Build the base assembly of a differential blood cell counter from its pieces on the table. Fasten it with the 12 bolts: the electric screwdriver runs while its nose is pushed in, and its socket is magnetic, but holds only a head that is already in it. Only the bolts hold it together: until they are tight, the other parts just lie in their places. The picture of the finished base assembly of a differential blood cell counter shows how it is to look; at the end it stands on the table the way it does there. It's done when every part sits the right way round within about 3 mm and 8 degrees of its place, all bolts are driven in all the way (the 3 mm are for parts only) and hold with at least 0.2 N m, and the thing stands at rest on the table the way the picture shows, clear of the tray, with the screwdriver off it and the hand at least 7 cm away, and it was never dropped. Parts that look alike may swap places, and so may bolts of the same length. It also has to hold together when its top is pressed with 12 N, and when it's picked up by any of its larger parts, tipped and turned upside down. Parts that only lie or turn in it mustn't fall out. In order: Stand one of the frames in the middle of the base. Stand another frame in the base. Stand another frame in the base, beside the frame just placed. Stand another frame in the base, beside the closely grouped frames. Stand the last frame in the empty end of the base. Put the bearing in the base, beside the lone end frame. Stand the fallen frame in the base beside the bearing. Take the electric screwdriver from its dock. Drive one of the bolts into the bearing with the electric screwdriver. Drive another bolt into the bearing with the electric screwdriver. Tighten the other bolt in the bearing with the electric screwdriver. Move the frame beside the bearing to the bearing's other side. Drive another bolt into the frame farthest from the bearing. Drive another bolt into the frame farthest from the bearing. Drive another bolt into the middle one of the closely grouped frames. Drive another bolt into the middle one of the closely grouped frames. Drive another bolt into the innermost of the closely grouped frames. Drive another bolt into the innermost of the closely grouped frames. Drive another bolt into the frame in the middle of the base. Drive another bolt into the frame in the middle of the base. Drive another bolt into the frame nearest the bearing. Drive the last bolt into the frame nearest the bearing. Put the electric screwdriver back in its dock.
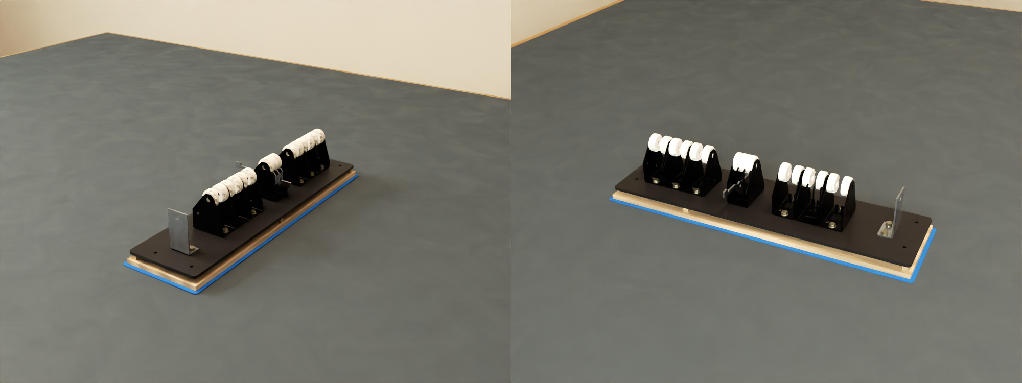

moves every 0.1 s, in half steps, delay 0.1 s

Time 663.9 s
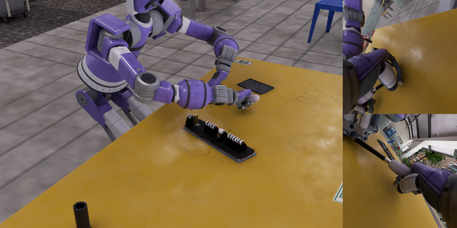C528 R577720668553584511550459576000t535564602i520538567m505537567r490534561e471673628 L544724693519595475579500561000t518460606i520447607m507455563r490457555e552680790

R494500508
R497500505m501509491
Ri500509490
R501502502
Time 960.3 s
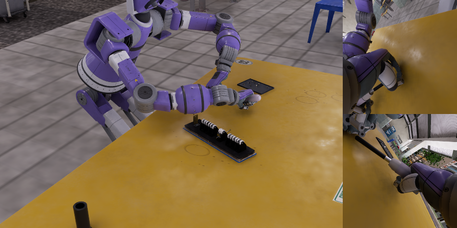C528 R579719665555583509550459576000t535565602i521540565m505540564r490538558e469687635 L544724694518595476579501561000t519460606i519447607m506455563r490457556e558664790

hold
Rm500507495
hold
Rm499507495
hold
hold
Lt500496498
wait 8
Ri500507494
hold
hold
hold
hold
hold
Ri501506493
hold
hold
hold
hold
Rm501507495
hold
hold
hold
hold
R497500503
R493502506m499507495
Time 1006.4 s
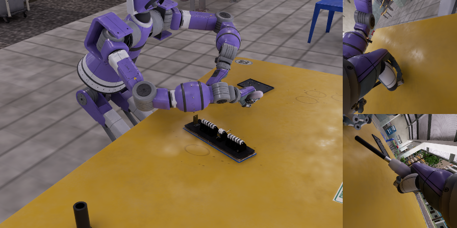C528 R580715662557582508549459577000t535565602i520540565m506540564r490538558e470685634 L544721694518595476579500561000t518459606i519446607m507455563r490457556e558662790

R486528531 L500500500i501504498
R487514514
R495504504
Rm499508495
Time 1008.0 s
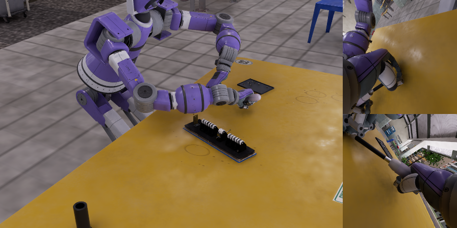C528 R579719666555583509550458576000t535565602i521540565m506540564r490537558e469687634 L544724693518595476579500561000t518459606i519446607m507455563r490457556e558664790

hold
Rr500506496
hold
Lt500496497
Rm499508495
hold
Rr499506496
hold
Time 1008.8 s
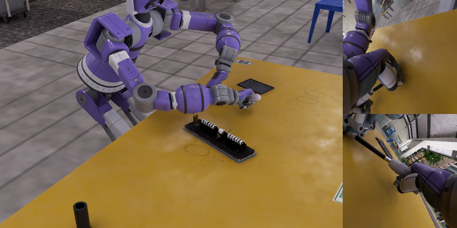C528 R579719666555583509550458576000t535565602i521540565m505540565r490538559e469687634 L544724693518595476579500561000t518460606i519447607m507455563r490457556e558664790

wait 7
Ri500507493
hold
hold
Rm501507494r499505495
hold
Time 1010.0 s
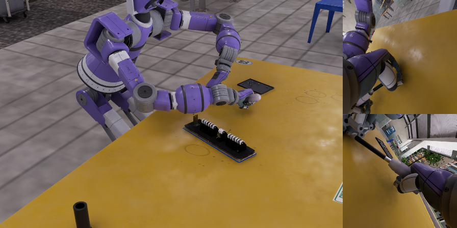C528 R579719666555583509550458576000t535565602i520540565m505540565r490538559e469687634 L544724693518595476579500561000t518460606i519447607m507455563r490457556e558664790

hold
hold
Li500503499
hold
hold
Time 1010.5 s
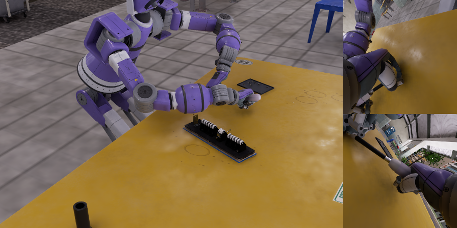C528 R579719666555583509550458576000t535565602i520540565m506540564r490538558e469687634 L544724693518595476579500561000t518460606i519447607m507455563r490457556e558664790

Rm500508495
hold
hold
Rm499507494
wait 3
Rr500506496
R498500501i501506493
R495504504m500508495
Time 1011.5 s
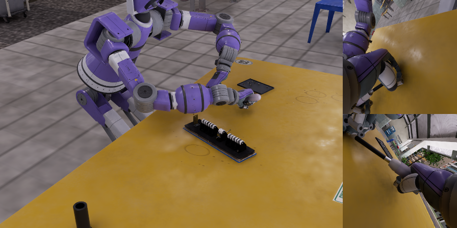C528 R579719666555583509550458576000t535565602i520540565m505540564r490538558e469687634 L544724693518595476579500561000t518460606i519447607m507455563r490457556e558664790

R491506507
R490506509 Lt501495498
R490504509
R490504507
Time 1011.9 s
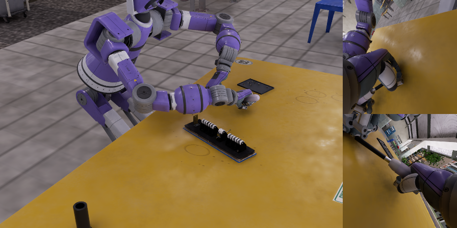C528 R577720667555583509550458576000t535565602i520540565m505540565r490538559e467687634 L544724693518595476579500561000t518460606i519447607m507455563r490457556e558664790

R493502506
hold
R501500504m501507494
R501502502 L500502500
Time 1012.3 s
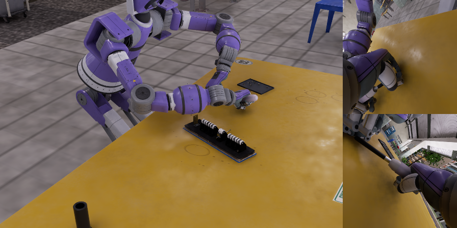C528 R576721668555583509550458576000t535565602i520540565m505540565r490538559e467688634 L544724694518595476579500561000t518459606i519446607m507455563r490457556e558664790

Rr500505495
R498502499
hold
R496500499
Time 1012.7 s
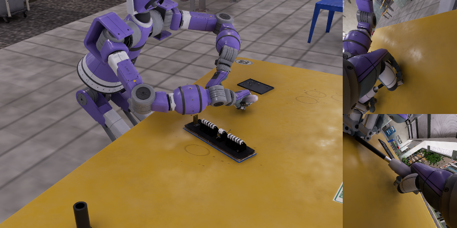C528 R576721668555583509550458576000t535565602i520540565m506540564r490537558e467688634 L544724694518595476579500561000t518459606i519446607m507455563r490457556e558664790

R496498499
R496496499m499508495
R496496501
R499496504r499506496
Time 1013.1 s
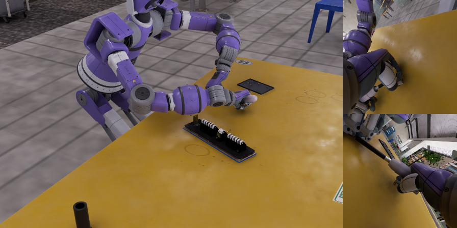C528 R575721668555583509551458576000t535565602i520540565m505540564r491537558e466688633 L544724694518595476579500561000t518459606i519446607m507455563r490457556e558664790

R502496506 Lt500496497
R502498506
R502500506
R501502504
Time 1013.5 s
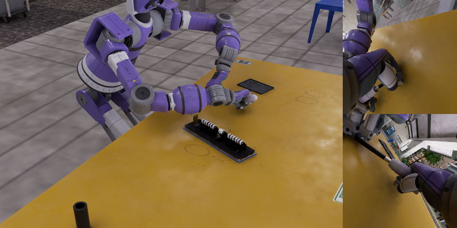C528 R576721669555583509550459576000t535565602i520540565m505540565r490538558e467688634 L544724694518595476579500561000t519459606i519446607m507455563r490457556e558664790

R500504500
R498504499
R496504499
R492502502
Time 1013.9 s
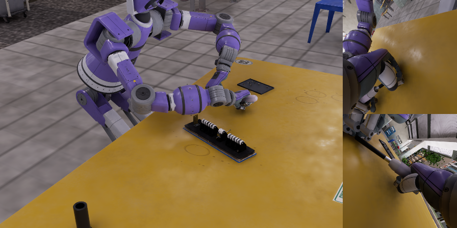C528 R576722669555583510550458576000t535565602i520540565m505540565r490538558e466688634 L544724694518595476579500561000t519459606i519446607m507455563r490457556e558664790

R491500505m501508495
R492502508 Lt498496498
R495502512
R493504512498498501500
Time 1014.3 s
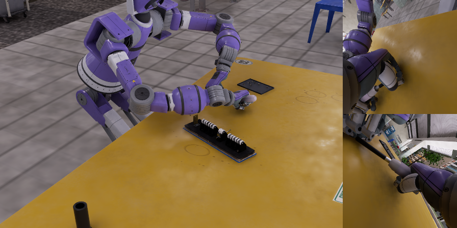C528 R575722669555583509551458575000t535565602i520540565m506540565r490538558e466688633 L544724694518595476579500561000t519459606i519446607m507455563r490457556e558664790

Ri501507494 Lt499496498
R496502509m500507494
R498502509
R498504507 L504502499
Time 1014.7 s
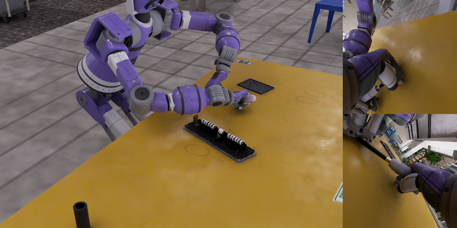C528 R574722670554584510550459576000t535565602i521541565m506540565r490538559e466688633 L543724694518595476579500561000t519459605i519447607m507455563r490457556e558664790

R497506505 L504502499499500498500
R497506503i501506493 L504500499
R494506502 L504502499
R494504500 L504500499
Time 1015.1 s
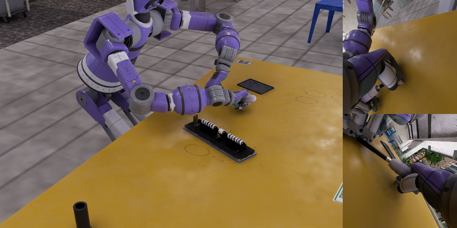C528 R574722670554584510550459576000t535565602i521541565m506540565r490538559e466688634 L543724694518595476579500561000t519459606i519447607m507455563r490457556e558664790

R492502502 L503502497
R492498502m499507494
R495498504i500506493
R498498507
